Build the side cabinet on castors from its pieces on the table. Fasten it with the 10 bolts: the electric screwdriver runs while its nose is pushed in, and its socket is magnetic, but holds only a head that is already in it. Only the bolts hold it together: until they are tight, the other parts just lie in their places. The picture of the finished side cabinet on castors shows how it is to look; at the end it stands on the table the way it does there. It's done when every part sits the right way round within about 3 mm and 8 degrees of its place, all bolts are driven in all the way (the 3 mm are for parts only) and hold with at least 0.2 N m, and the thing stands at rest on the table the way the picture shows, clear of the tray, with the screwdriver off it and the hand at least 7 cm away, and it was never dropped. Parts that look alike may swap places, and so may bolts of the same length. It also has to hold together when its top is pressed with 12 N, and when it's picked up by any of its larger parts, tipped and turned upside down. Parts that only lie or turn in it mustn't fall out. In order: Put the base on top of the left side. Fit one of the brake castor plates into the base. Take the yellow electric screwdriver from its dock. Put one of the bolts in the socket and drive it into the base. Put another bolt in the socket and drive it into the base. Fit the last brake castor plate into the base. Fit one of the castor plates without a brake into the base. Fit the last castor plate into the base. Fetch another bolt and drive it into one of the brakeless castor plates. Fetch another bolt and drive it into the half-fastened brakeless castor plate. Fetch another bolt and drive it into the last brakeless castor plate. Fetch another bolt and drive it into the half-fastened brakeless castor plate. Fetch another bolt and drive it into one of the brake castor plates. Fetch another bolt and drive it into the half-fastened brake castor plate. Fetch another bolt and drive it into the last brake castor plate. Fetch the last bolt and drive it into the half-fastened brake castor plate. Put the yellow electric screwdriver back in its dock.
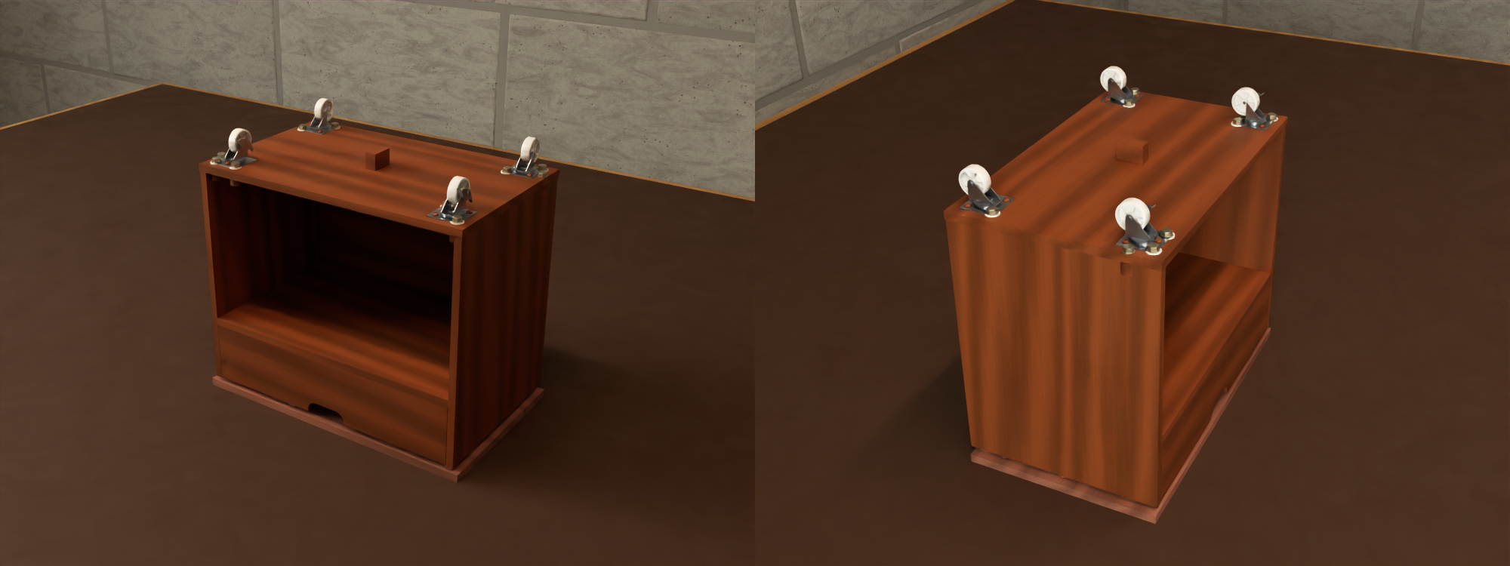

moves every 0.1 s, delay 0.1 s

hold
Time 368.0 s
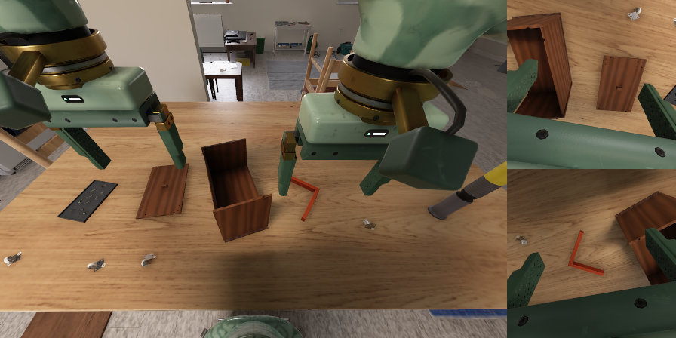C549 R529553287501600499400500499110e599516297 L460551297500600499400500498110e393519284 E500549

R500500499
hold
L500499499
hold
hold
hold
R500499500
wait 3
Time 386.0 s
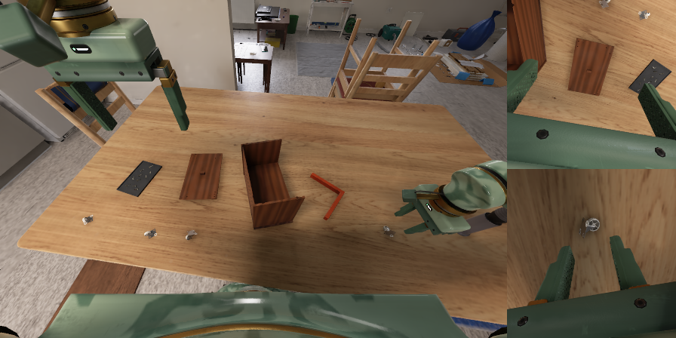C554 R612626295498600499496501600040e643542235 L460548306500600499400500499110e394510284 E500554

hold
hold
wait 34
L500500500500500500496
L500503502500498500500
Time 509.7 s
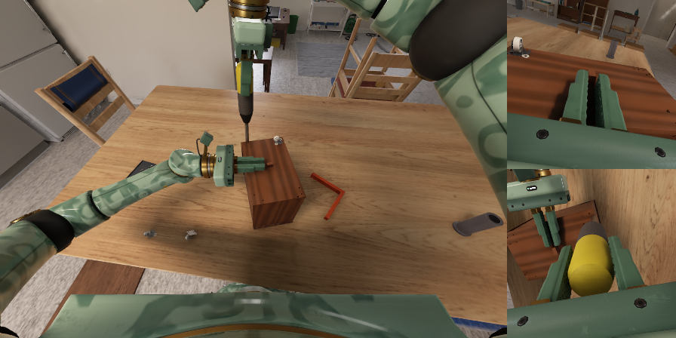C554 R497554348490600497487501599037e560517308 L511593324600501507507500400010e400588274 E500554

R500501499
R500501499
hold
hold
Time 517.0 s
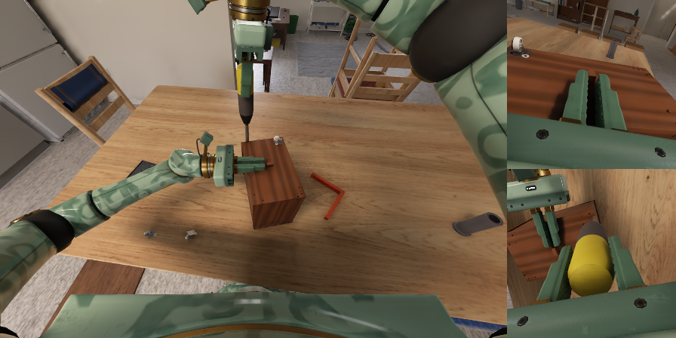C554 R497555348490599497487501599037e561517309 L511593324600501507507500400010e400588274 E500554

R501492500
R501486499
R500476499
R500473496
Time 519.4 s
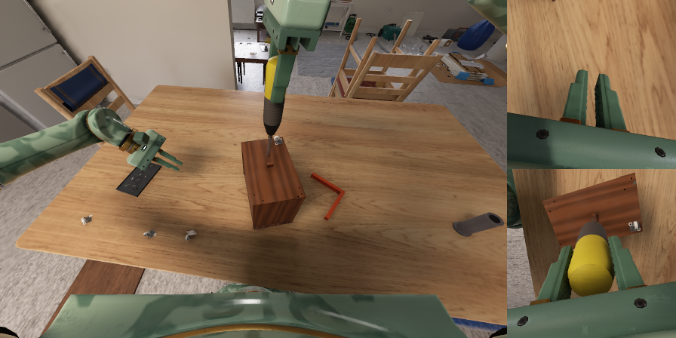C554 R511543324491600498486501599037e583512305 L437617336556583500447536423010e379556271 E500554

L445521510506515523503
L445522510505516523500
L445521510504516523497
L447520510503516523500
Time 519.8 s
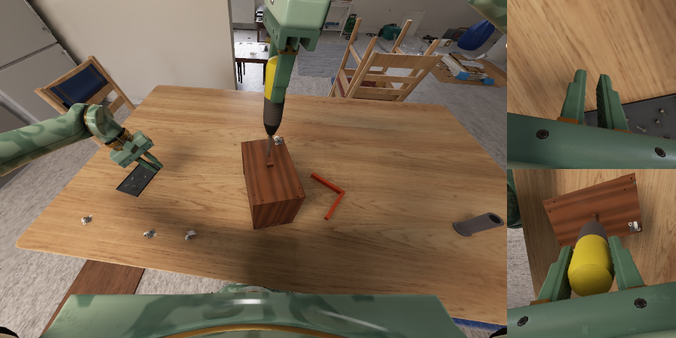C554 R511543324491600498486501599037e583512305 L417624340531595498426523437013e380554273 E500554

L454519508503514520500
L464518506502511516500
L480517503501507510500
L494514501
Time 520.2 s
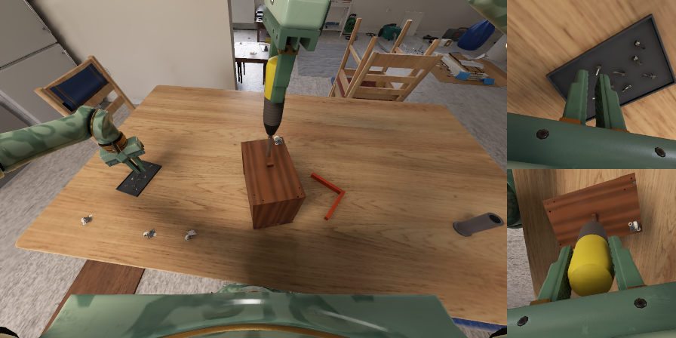C554 R511543324491600498486501599037e583512305 L397633343504600498412503454010e382554277 E500554

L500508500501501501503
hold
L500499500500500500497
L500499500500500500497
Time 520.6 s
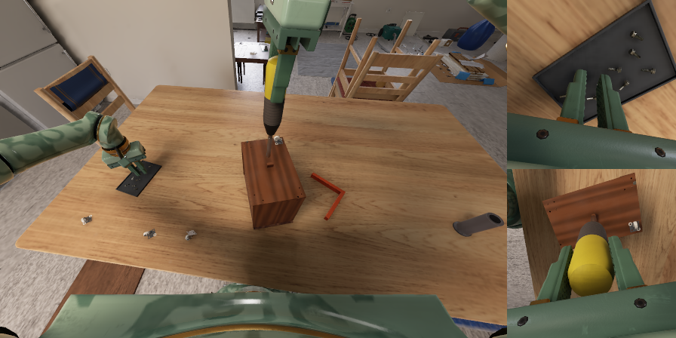C554 R511543324491600498486501599037e583512305 L396637343501600499410500456011e383555278 E500554

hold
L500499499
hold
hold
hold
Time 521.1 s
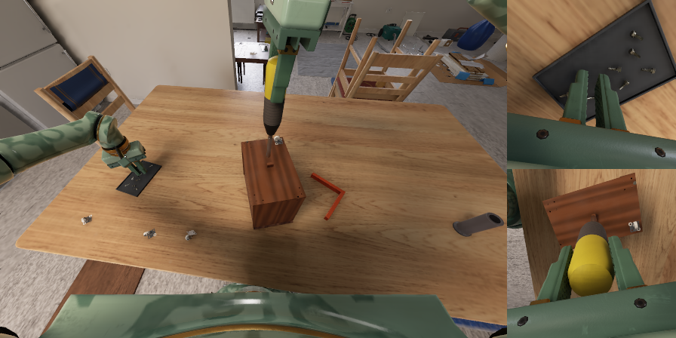C554 R511543324491600498486501599037e583512305 L396636343501600499410500456010e383555278 E500554

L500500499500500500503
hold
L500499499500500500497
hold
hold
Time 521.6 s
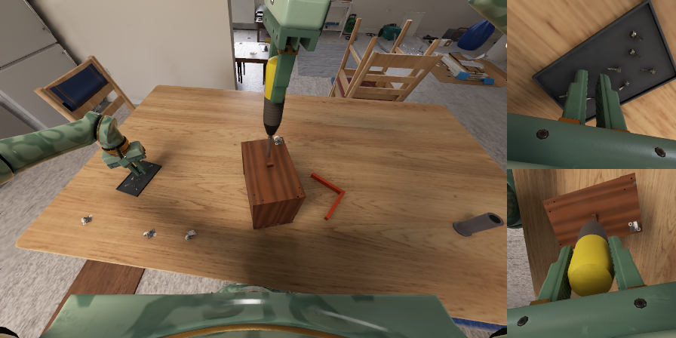C554 R511543324491600498486501599037e583512305 L396637343501600499410500456010e383555278 E500554

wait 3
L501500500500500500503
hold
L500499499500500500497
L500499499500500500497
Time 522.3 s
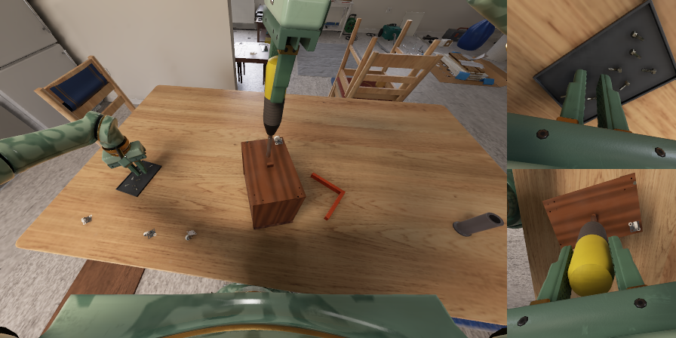C554 R511543324491600498486501599037e583512305 L396637343501600498410500456012e383555278 E500554

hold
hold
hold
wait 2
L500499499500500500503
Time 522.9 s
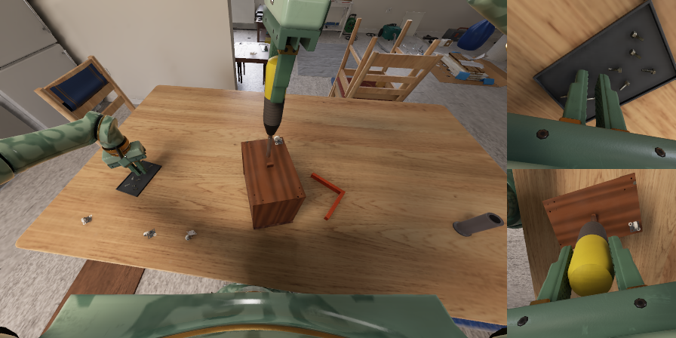C554 R511543324491600498486501599037e583512305 L396637343501600498410500456010e383555278 E500554

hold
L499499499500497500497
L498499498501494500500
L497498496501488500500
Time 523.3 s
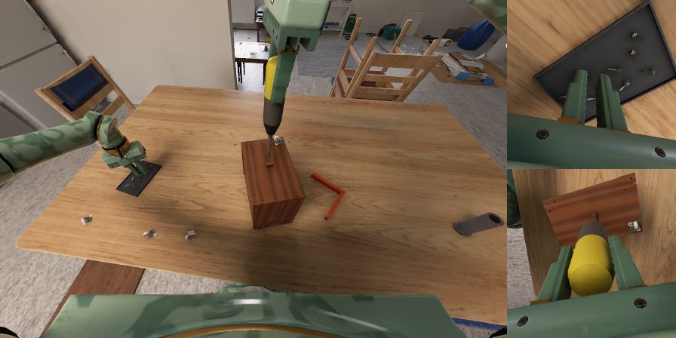C554 R511543324491600498486501599037e583512305 L396636343501600498411500454010e383555277 E500554

L496497493500483500500
L494496490500477500500
L492496488500473500500
L492496488500472500503
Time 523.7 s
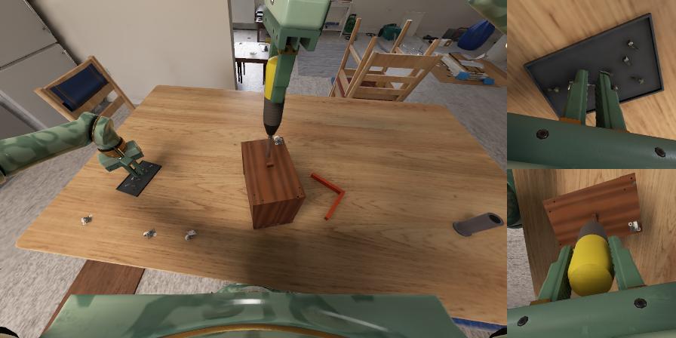C554 R511543324490600497486501599037e583512305 L394635340501600499427500431010e380555273 E500554

L492495488500472500500
L492494487500471500497
L493494487500472500500
L493497488500474500500
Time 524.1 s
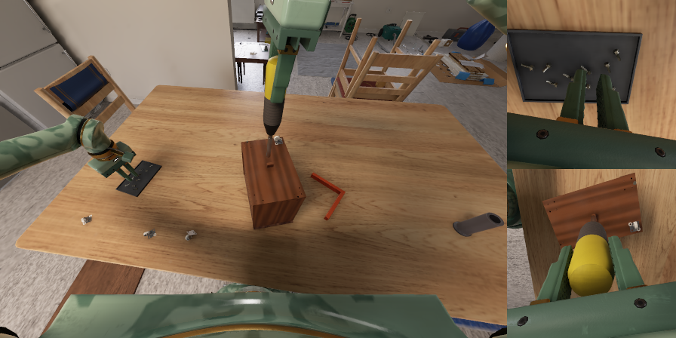C554 R511543324490600497486501599037e583512305 L391634336501600500456500410010e377554269 E500554

L493500490500478500500
L496505494500486500500
L499509497500493500500
L501508499500498500503
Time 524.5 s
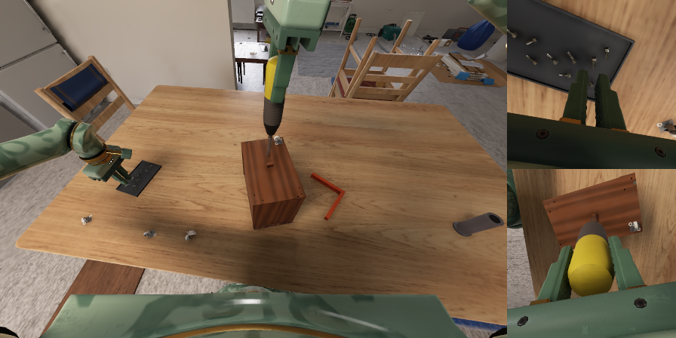C554 R511543324491600498486501599037e583512305 L389634332501600500486500401010e375554266 E500554

hold
L501500499500501500497
hold
hold
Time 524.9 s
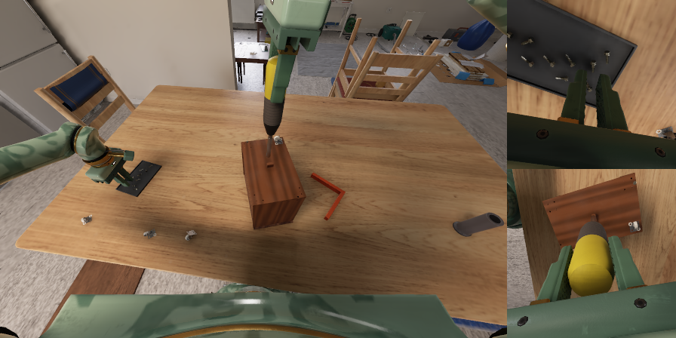C554 R511543324491600498486501599037e583512305 L389636332501600500488500401010e376555266 E500554

L500499500
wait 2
L500500499500500500503
L500500499500500500503
L500499499500500500497
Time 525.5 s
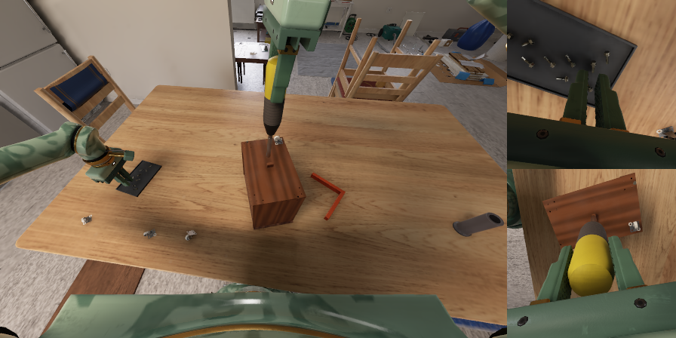C554 R511543324491600498486501599037e583512305 L389636332501600500487500401013e376555266 E500554

hold
L500499500
hold
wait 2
L500499499500500500503
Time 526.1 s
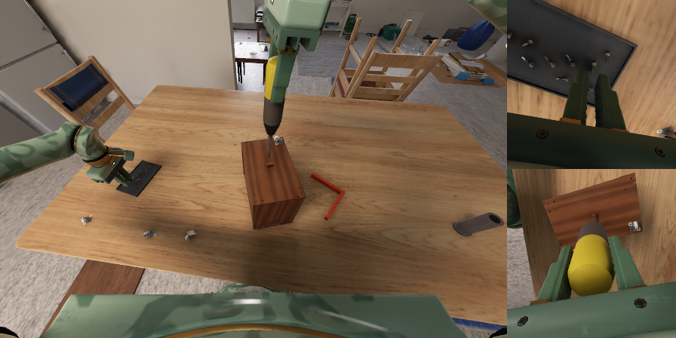C554 R511543324491600498486501599037e583512305 L389636332501600500487500401010e376555266 E500554

L500499499500500500503
L500499499500500500497
hold
hold
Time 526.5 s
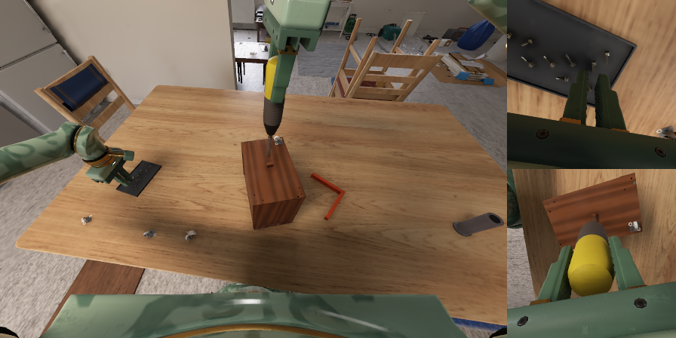C554 R511543324491600498486501599037e583512305 L389636332501600500487500401010e376555266 E500554

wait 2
L500500500
L500503499500500500503
L499505499
L499506499500500500497
L499505500
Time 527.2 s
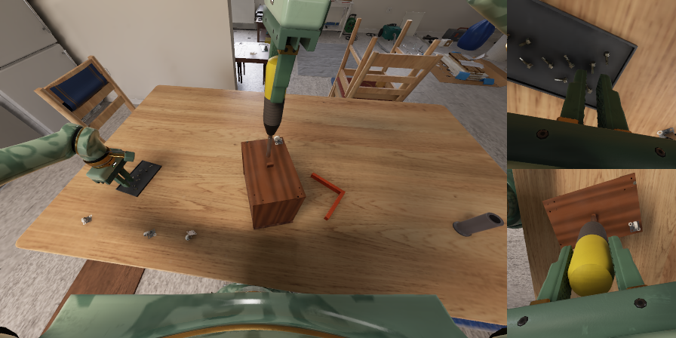C554 R511543324491600498486501599037e583512305 L389637332501600500487500401013e376555266 E500554

L499505499
L500505499
L501505499
L501505500
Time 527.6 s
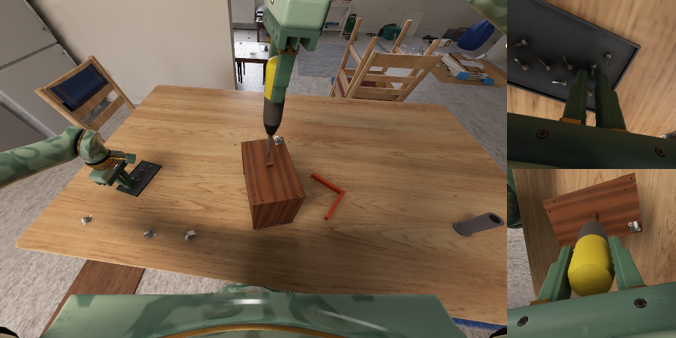C554 R511543324491600498486501599037e583512305 L388640332501600500487500401010e377557267 E500554

L500505500500500500503
L499504499e501499502
L499504499500500500497
L500499499
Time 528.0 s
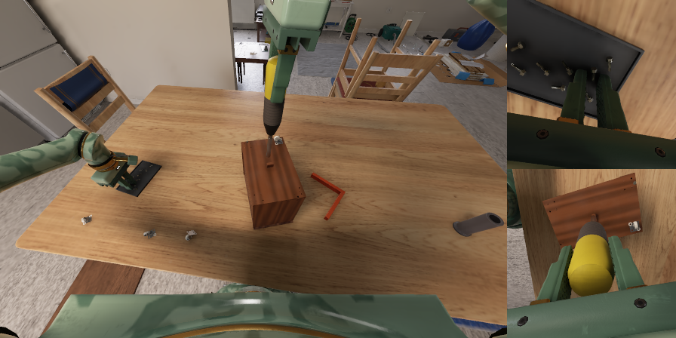C554 R511543324490600498486501599037e583512305 L388642332501600500487500401013e377557268 E500554

hold
hold
hold
hold
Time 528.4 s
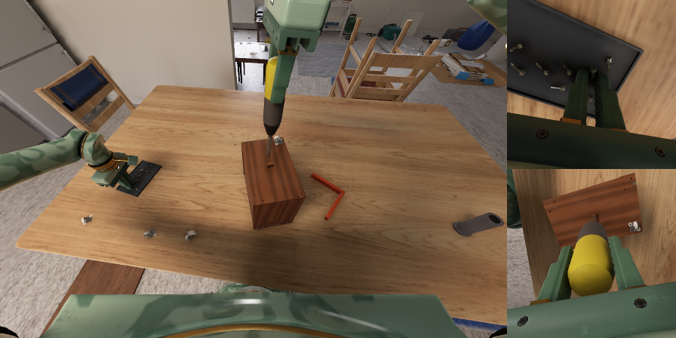C554 R511543324491600498486501599037e583512305 L388642332501600499487499401010e377557268 E500554

L500500500500500500503
L500500500500500500503
L500499500501500500497
L500499500501500500497
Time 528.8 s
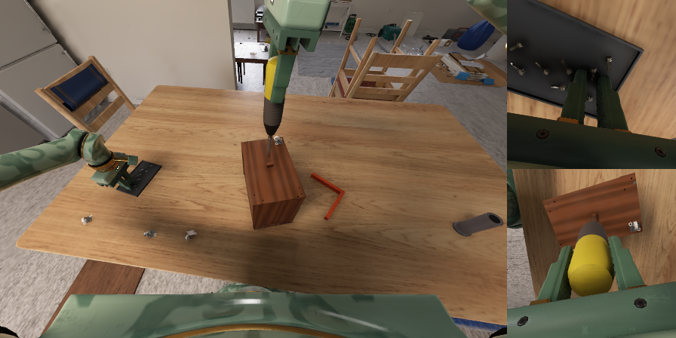C554 R511543324491600498486501599037e583512305 L388642332501600499487500401010e377557268 E500554

L500500499500500500497
L500500499500500500497
hold
L500499499500500500497
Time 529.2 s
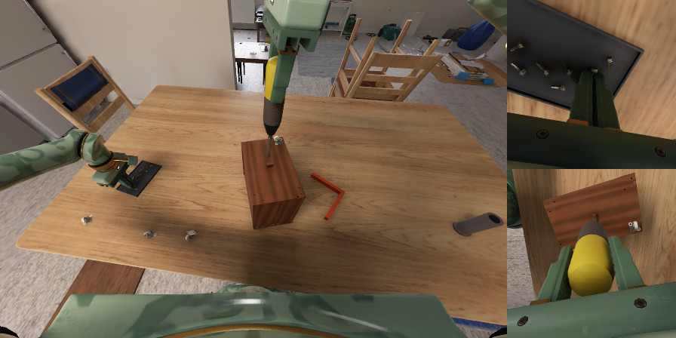C554 R511543324491600498486501599037e583512305 L388642332501600500487500401002e377557267 E500554

hold
hold
hold
hold
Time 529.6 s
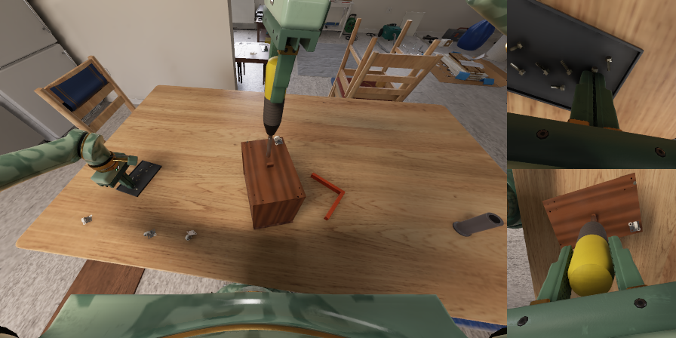C554 R511543324491600498486501599037e583512305 L388642332501600500487500401001e377557267 E500554

hold
hold
hold
L500499500500500500506
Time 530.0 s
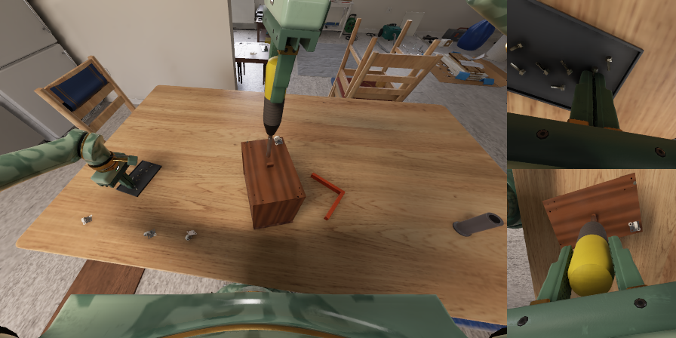C554 R511543324491600498486501599037e583512305 L388642332501600500487500401002e377557267 E500554

hold
hold
L501499499500500500506
L501494500
L501488500
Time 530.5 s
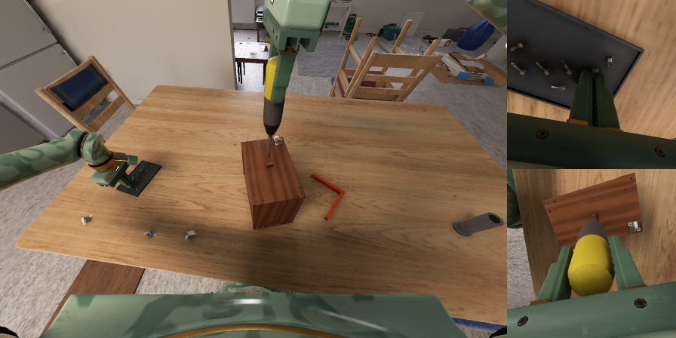C554 R511543324491600498486501599037e583512305 L388642332501600500487500401002e377557267 E500554

L507480499500500497500
L517475497500499494500
L533476496500499488500
L546479495500498482500
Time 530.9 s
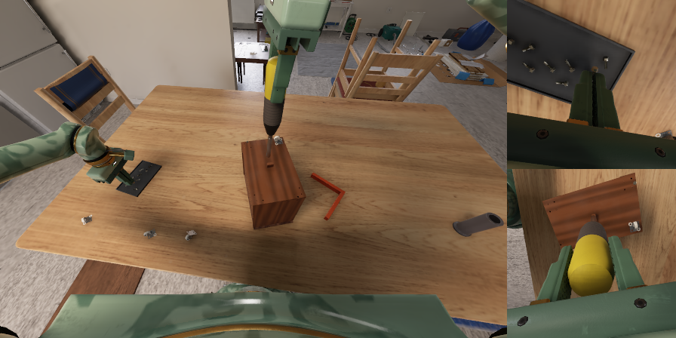C554 R511543324491600497486501599037e583512305 L392635332505600500488501401002e375554266 E500554

L554481494500498479500
L556481495500497479500
L555482495500497479500
L555481495500498478500
